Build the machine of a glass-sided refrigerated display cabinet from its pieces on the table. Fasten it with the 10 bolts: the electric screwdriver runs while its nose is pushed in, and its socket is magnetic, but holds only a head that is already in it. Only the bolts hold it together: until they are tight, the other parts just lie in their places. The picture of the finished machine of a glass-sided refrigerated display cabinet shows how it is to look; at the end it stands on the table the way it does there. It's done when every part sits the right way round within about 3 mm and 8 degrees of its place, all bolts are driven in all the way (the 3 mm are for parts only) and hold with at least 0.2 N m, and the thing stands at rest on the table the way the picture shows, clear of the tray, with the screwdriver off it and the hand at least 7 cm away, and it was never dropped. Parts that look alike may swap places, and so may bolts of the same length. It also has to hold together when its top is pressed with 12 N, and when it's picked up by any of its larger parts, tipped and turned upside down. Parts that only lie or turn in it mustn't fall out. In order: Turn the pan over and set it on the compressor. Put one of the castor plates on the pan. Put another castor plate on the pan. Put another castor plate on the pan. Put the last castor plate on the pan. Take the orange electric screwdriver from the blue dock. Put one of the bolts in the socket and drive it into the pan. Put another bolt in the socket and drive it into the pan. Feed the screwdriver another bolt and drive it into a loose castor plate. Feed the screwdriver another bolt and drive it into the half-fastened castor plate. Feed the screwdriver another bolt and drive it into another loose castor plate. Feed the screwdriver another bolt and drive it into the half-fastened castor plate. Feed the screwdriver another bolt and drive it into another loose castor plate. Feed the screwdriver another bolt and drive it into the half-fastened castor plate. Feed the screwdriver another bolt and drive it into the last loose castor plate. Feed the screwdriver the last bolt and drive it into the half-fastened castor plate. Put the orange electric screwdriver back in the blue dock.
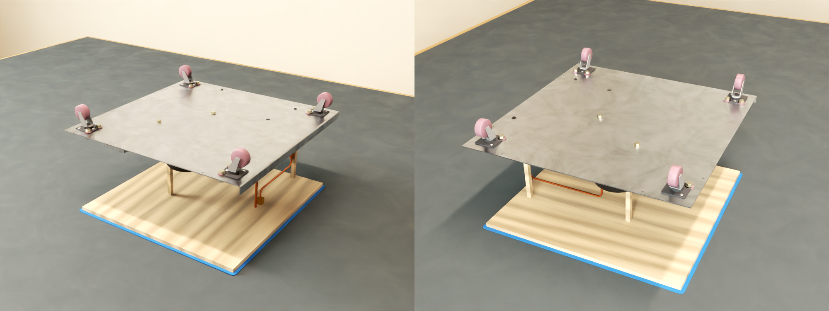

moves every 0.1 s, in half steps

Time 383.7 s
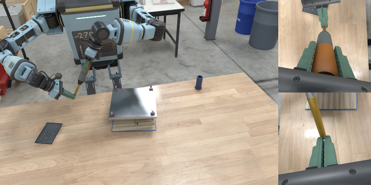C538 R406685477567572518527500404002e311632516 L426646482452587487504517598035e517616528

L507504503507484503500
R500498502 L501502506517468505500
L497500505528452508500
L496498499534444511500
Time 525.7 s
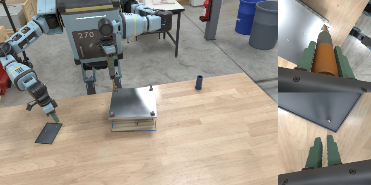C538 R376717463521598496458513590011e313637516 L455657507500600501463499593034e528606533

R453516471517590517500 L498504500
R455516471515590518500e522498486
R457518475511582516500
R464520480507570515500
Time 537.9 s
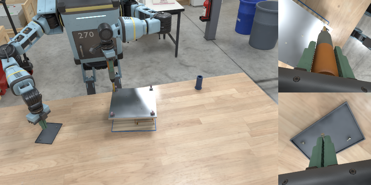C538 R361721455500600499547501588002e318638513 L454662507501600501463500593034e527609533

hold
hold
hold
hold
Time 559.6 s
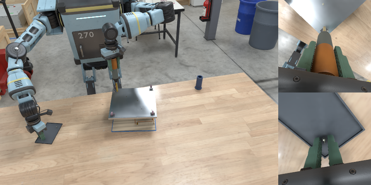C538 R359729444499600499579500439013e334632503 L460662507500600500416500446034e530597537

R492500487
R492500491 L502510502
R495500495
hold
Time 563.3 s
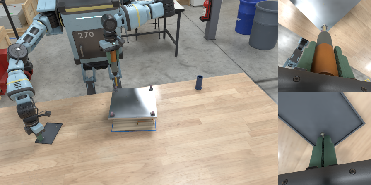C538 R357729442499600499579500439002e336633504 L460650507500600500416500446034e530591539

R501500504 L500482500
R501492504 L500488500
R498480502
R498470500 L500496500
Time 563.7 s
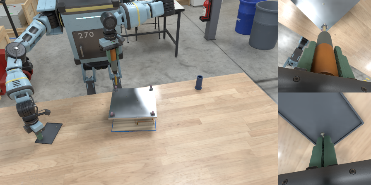C538 R357727442499600499579500439002e334631504 L460648507500600500416500446034e530590539

R498466500
R500470500
R500480500
R500490500502500500500
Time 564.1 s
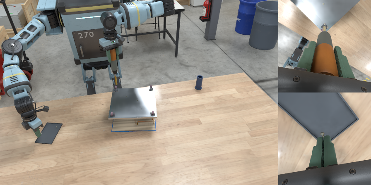C538 R357721442499600499579500439002e331627504 L460648507500600500416500446034e530590539

R500496500
hold
hold
hold
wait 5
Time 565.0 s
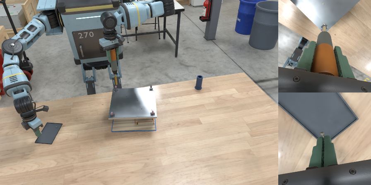C538 R357721442500600500579500439002e332627504 L460648507500600500416500446034e530590539

hold
hold
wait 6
R500502500
R500506500
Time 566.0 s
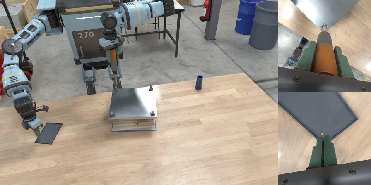C538 R357721442500600500579500439002e332627504 L460648507500600500416500446034e530590539

R500514500
R500522500
R502528500
R500530500
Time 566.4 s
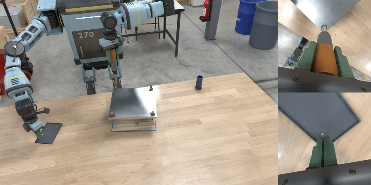C538 R358725442500600500579500439002e334630504 L460648507500600500416500446034e530590539

R498526500
R500518500
R500508500498502500515
R500502500500502500512
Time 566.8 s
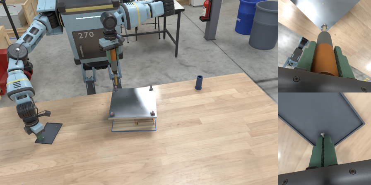C538 R358729442499600500579500439002e335633504 L460648507500600500416500446034e530590539

R498502500500500502500
hold
R500500500500500500500
hold
R500498500
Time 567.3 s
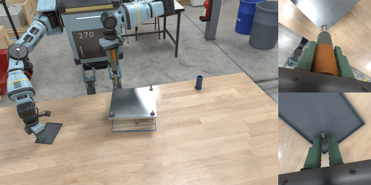C538 R357729442499600500579501439014e336634504 L460648507500600500416500446034e530590539

R498490498
R497482496
R497478496
R497478496
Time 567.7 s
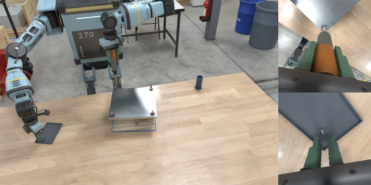C538 R357726441499600500579501438014e335631503 L460648507500600500416500446034e530590539

R495482497
R498488498
hold
hold
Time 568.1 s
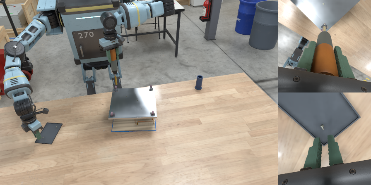C538 R357723441499600500579501439014e334630503 L460648507500600500416500446034e530590539

hold
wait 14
R503498504e500490498
R505496507500500500497
R508504509500500500507
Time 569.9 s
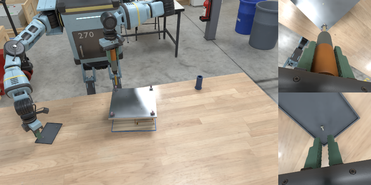C538 R357723442499600500579501439011e333628503 L460648507500600500416500446034e530590539

R506514509
R503518506
R500516500
R500510500
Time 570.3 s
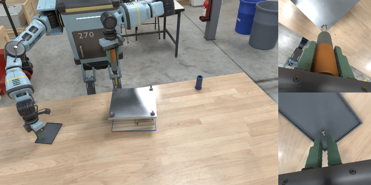C538 R358726443499600500579501439011e334630503 L460648507500600500416500446034e530590539

hold
hold
hold
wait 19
R500502498
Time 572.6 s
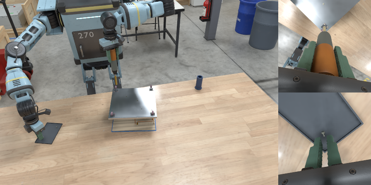C538 R358727443499600500579501439011e334630503 L460648507500600500416500446034e530590539

R500506498
R498508500
R498510500
R498510500
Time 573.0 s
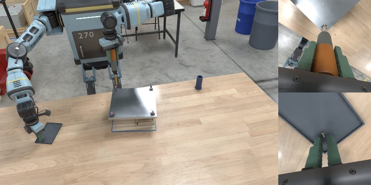C538 R358729442499600500579501438011e335632503 L460648507500600500416500446034e530590539

R500510500
R500506500
hold
hold
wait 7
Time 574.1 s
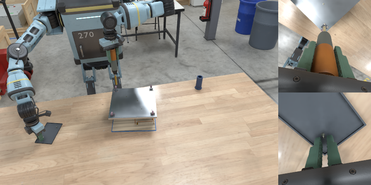C538 R358729442499600500579501439011e336633503 L460648507500600500416500446034e530590539

R500504500500500500490
hold
hold
hold
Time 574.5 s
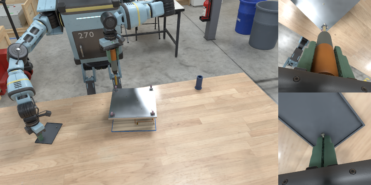C538 R358729442499600500579500439002e336633503 L460648507500600500416500446034e530590539

hold
hold
hold
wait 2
R496502503
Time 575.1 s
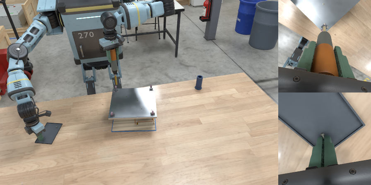C538 R358729442499600500579500439002e336633503 L460648507500600500416500446034e530590539

R498498502
R498490500
R498478498
R500470500
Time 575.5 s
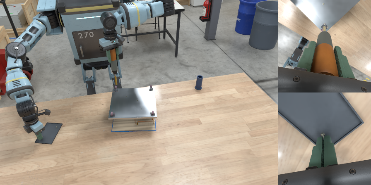C538 R357726442499600500579501439002e335631503 L460648507500600500416500446034e530590539

R500466502
R500470500
R500480500
R500490500
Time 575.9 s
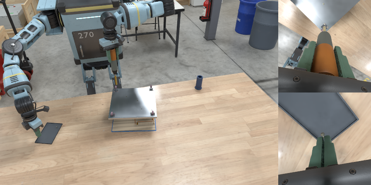C538 R358721442499600500579501438002e332627503 L460648507500600500416500446034e530590539

hold
hold
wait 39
R507498507501502496500 L495494497500500502500
R516496513503508491500 L488490492499500504500
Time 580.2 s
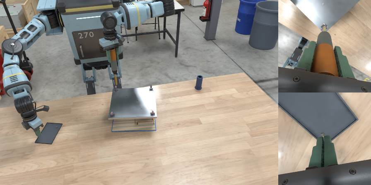C538 R358721443500600500579500438002e331626503 L460648507499600500416500446034e530590539

R533490527505516483500 L473488484498500511500
R552486542510522472500 L455490475495500517500
R568478556516528463500 L441502465493500521500
R578472566521534458500e457496519 L432516459492500526500
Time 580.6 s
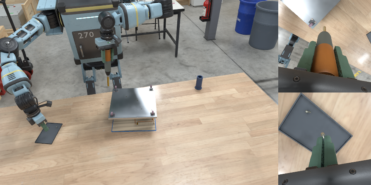C538 R369718451519598505567491426002e325625506 L451647501488599497416488447034e527592536

R583470571525536457500 L428528455493500530500
R583468571527536457500 L427536453491500530500
R578470568530534459500 L425538454491500530500e474542478
R574468565532530460500 L423536454491500530500
